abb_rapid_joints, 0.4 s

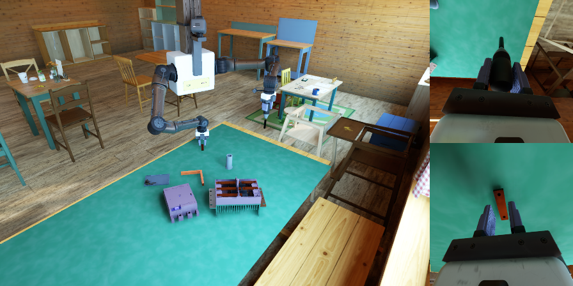R joints 47 28 -99 118 42 -84 121, 279 -61 37, 0 0 -100, 42 91 0, 28. L joints 101 50 -104 99 96 -84 -119, 542 285 346, 0 0 -100, -23 97 0, 37. Torso joints 407. Base. Camera 1716 -764 1024, -74 42 -53, 49 87 0
T_ROB_R: MoveAbsJ [47.2,27.9,-99.3,117.8,42.4,-84.1,120.8], vmax, fine, tool0;
T_ROB_R: g_MoveTo 27.7;
T_ROB_L: MoveAbsJ [101.2,50.1,-103.5,98.7,96.2,-84.2,-119.4], vmax, fine, tool0;
T_ROB_L: g_MoveTo 36.7;
Set_torso [406.9];
Set_base [0.0,0.0,0.0];

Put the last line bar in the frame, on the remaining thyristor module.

T_ROB_R: MoveAbsJ [45.9,27.4,-100.2,114.3,40.7,-81.3,119.7], vmax, fine, tool0;
T_ROB_L: MoveAbsJ [101.3,50.1,-103.5,98.6,96.2,-84.3,-119.4], vmax, fine, tool0;
T_ROB_L: g_MoveTo 0.5;
